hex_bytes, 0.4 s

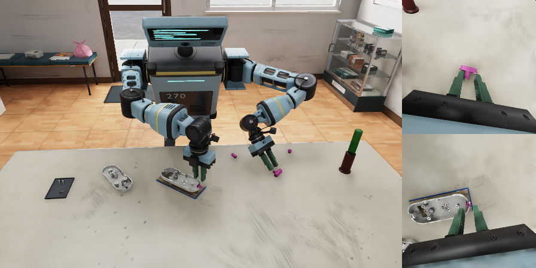R -2 702 809, 2 100 1, 85 -1 -52, 21. L 309 751 935, 49 71 -51, -72 0 -69, 26. Camera 785, 0 54 84, 100 0 0

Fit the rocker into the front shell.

800800800800800800CEE7AC7F38B38107EC810C38
